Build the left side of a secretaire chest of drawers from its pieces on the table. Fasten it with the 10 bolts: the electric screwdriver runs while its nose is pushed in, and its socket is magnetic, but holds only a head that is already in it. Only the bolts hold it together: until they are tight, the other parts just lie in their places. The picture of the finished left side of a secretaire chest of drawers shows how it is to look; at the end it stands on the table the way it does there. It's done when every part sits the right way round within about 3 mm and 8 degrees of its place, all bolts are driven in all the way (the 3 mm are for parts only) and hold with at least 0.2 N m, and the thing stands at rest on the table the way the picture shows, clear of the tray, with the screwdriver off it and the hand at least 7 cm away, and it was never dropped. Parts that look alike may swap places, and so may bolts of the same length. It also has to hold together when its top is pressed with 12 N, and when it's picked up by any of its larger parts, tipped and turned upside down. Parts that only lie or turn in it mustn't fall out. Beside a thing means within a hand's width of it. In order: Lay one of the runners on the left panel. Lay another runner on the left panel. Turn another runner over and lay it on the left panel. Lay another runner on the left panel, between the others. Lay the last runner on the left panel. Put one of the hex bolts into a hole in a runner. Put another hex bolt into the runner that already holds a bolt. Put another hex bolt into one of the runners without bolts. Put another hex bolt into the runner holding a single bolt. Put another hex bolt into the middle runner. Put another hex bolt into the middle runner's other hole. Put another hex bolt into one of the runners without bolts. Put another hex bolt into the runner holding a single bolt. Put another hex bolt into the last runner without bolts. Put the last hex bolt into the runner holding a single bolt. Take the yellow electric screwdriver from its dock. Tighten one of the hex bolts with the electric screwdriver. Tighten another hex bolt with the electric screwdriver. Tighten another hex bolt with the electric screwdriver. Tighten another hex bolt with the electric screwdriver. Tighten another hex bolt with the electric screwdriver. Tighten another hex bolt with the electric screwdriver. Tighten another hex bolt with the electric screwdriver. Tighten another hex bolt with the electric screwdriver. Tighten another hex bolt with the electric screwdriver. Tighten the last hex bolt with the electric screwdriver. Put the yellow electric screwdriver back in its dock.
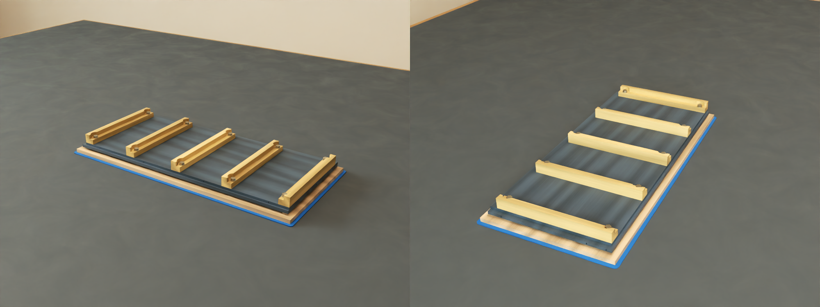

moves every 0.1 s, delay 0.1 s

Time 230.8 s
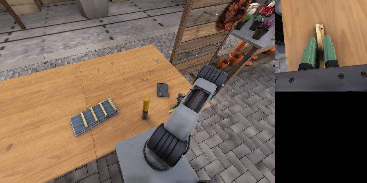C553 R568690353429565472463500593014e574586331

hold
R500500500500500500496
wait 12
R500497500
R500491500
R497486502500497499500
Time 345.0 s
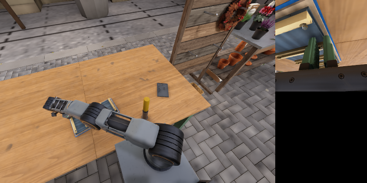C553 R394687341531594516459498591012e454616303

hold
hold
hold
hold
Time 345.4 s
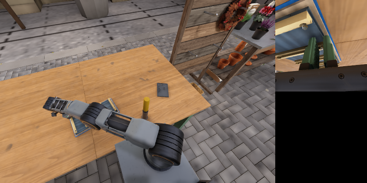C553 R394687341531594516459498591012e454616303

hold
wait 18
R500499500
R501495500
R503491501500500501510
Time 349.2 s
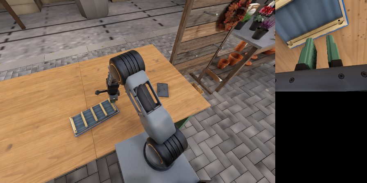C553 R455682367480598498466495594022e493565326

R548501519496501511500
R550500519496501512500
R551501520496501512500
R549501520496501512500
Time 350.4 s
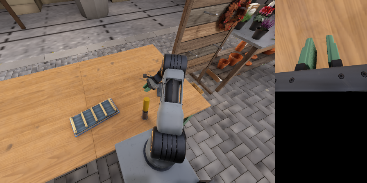C553 R517681393434573483473498596022e540582345

R550501522496501511500
R545502521496501510500
R536504516497501509500
R527506510498501507500
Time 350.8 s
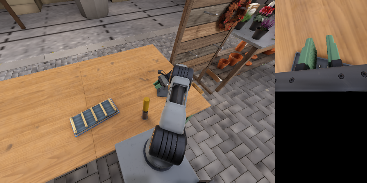C553 R538682402422560480475499597022e553602348

R515508506499501504500
R506509503499501502500
R502508501
R501506500
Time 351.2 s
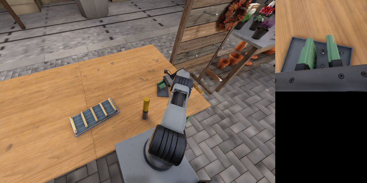C553 R546685405418553480476500597022e558617347

hold
R500501500
hold
hold
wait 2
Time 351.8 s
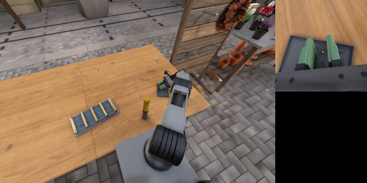C553 R546686405418553480476500597022e558619347

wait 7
R500500500500500500490
hold
R500500500500499501500
R500501500
hold
R500504499
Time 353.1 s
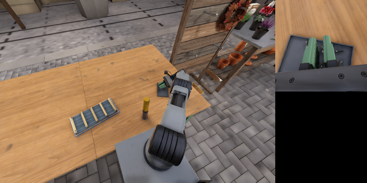C553 R546686405418553479476500597012e558620347

R500508500
R500508500
R500504500
hold
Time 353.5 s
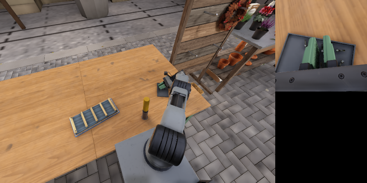C553 R546689405418553479476500597012e558623347

R500500500500500500488
hold
hold
hold
hold
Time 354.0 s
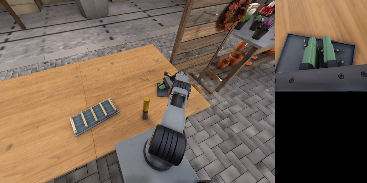C553 R546689405418553479476500597009e558623347

hold
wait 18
R500498500
R499494499
R495490498501499499500
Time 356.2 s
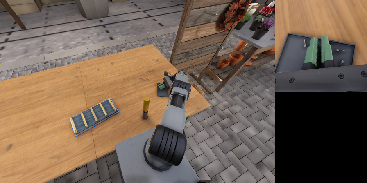C553 R546689405418553479476500597006e558623347

R486487497502499497500
R476486494503498494500
R465489489504497492500
R457493484505496490500
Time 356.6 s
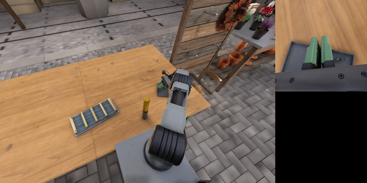C553 R540684404420557480474498597006e555609348

R453496481506496489500
R451496480506496489500
R450496479506496489500
R450497478506496489500
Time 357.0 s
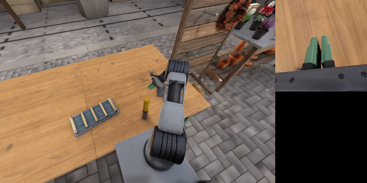C553 R521682396431570481468495595006e543587347

R452497478506496489500
R453496477506496489500
R452496476506496489500
R452496475506496489500
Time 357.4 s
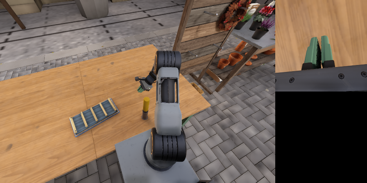C553 R500681386445582484462492592006e527573342

R453497475506496489500
R454497474506496489500
R455497472506496490500
R456498470506496490500
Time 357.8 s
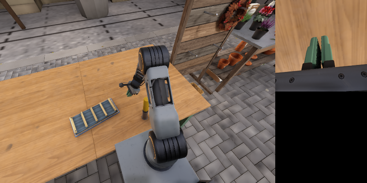C553 R480679376460591490455490589006e512564334

R457499471506496489500
R457500472506496489500
R458500472505496490500
R460499471505496490500
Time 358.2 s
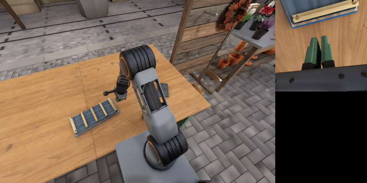C553 R461679363476597496448490585006e498560324

R460499470506496490500
R459500469506497490500
R460501468505497490500
R461502466506497489500
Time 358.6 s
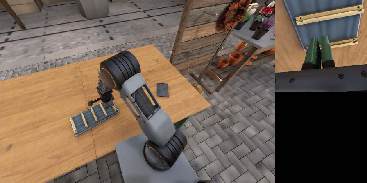C553 R444679350491599504442491581006e485561314

R461502464506496489500
R462501463506496489500
R462501462506496489500
R464502462506496489500
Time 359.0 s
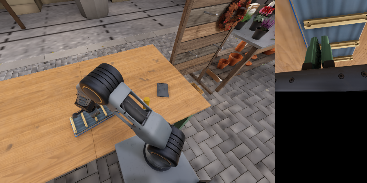C553 R428680335507599513436495576006e473565303

R466503464506496489500
R471505470505497491500
R479508479504498494500
R487510487502498496500
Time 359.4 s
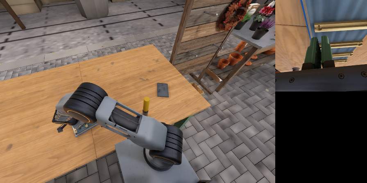C553 R413681320521595522431498573006e462574293

R493511495501499498500
R497509499
R500506501
hold
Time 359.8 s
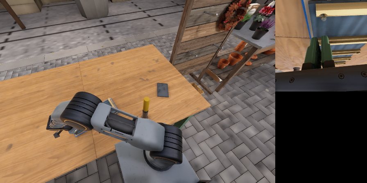C553 R410685317524594525430499571006e458581291

R501501500
hold
R500500500
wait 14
R500501500
hold
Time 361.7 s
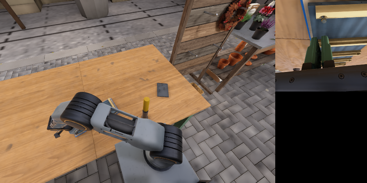C553 R410686317524594525430499571006e458581291

R500502500
R500502500
R500503500
R500504500
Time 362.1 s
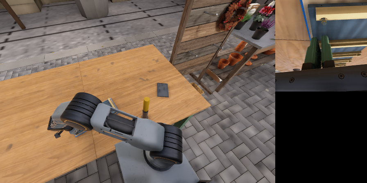C553 R410687317524594525430499571006e458581291

R500504500
hold
hold
hold
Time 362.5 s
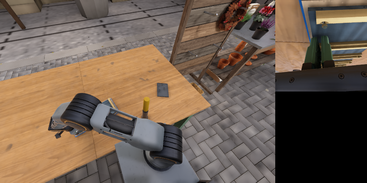C553 R409688317524594525430499571006e457582291

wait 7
R500500500500500500515
R500500500500500500506
hold
hold
hold
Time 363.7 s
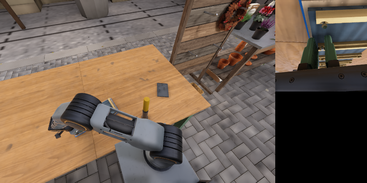C553 R409688317524594525430499571017e457582291

hold
hold
hold
hold
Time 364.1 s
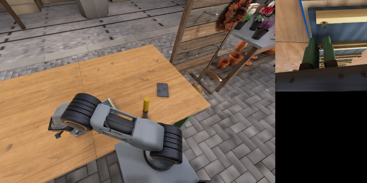C553 R409688317524594525430499571012e457582291

hold
hold
hold
hold
hold
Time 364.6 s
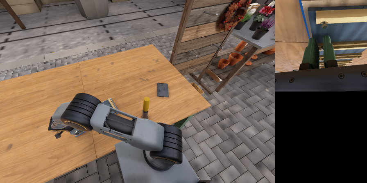C553 R409688317524594525430499571012e457582291

hold
hold
hold
hold
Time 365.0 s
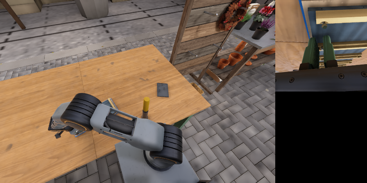C553 R409688317524594525430499571012e457582291

hold
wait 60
R500499500
R501495501
R503490503499499500510
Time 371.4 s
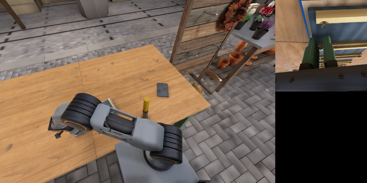C553 R409688317524594525430499571012e457582291

R509487510497496499500
R517487517495492499500
R526490526493489499500
R533495533492486498500
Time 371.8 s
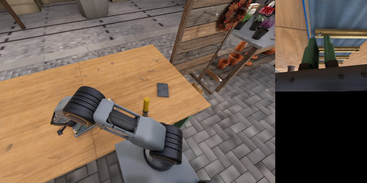C553 R415682322523595522425503566018e460577293

R538498536491485498500
R539500535490484498500
R540499535490484498500
R540499536490484498500
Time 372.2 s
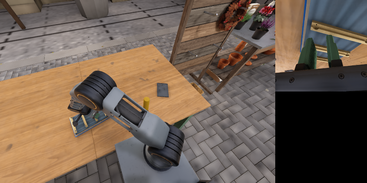C553 R430682337521597513412513546022e468570303

R542498535490484498500
R544498533490484498500
R544499532491485498500
R543500531491485498500
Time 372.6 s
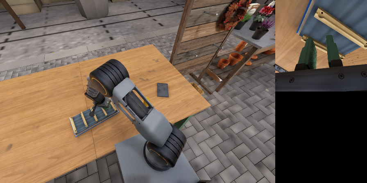C553 R448681352522598504405521522022e478567314

R543500531491484498500
R545500532490484498500
R546500533490484498500
R545500531491485498500
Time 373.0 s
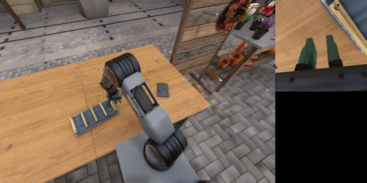C553 R467681365524597495403524497022e487567324

R546501530491485498500
R547501530491484498500
R547501529491484497500
R547501528491484497500
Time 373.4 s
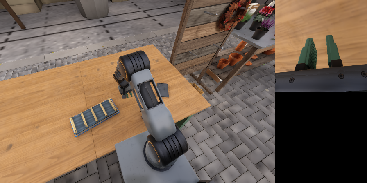C553 R487681378528595488407524471022e497570333

R547502527491485498500
R547502526491485498500
R548500526491484498500
R549499526490484498500
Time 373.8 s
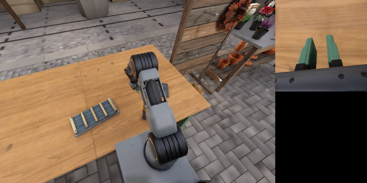C553 R507682390534592482417521448022e506576340

R550500526490484498500
R550501526491484498500
R549500525491485498500
R548500524491485497500
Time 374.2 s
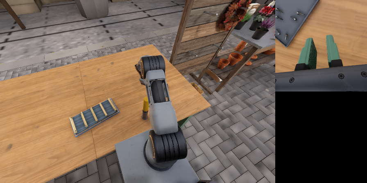C553 R528682401541588477432513428022e516583346

R549501524491484497500
R547503523491484498500
R542505519493486498500
R533506514494490498500
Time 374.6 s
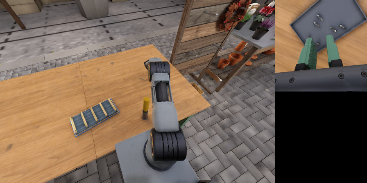C553 R549683410549584475450503414022e524594351

R520508509496493499500
R509510505
R502508502
R500505501
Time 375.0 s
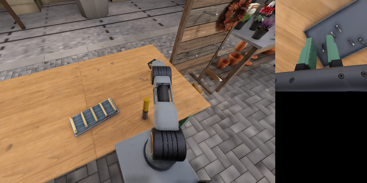C553 R556686414551582475457500410022e529602353

hold
hold
hold
hold
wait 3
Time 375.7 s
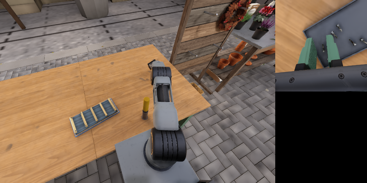C553 R556687414552582475457500410022e529603353

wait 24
R500500500500499500497
R500500500500499500508
R499500500
R499500500500500500508
R499500500500501500508
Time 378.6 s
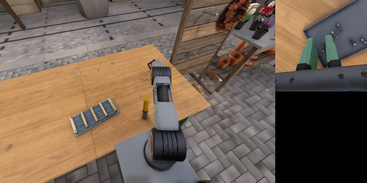C553 R556687414552582476458500409019e529603353

R500500500500501500508
hold
hold
R500500500500499500497
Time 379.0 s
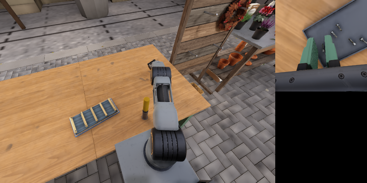C553 R556687414552582475457500410017e529603353

hold
hold
R500500500500500500508
R500500500500501500497
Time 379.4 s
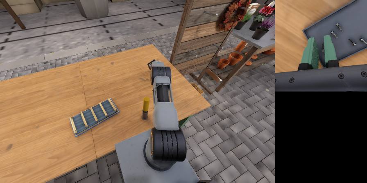C553 R556687414552582476458500409014e528603353

hold
R500500500500500500500
hold
R500500500
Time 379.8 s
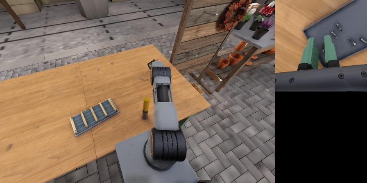C553 R556687414552582476457500410012e528603353

R500501500
R500502500
R500505500
R500508500
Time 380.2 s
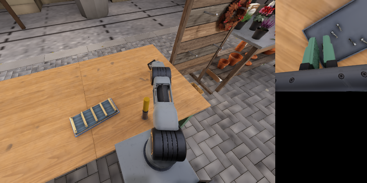C553 R556688414552582476457500410012e528604353

R500508500500500500503
R500505500
R500502500
R500501500500500500497
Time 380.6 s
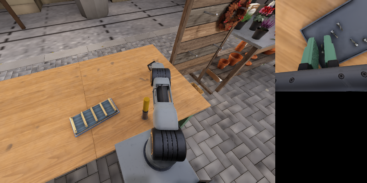C553 R556690414552582476457500410015e529606353

hold
hold
hold
R500500500500500500497
hold
